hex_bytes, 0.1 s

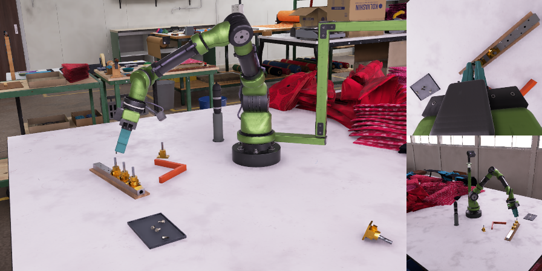R -267 410 1285, -36 92 -14, -12 10 99, 8. Camera 540, -1 29 96, 100 4 0

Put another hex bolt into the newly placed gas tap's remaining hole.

7F988B8597D57B69B1FEB
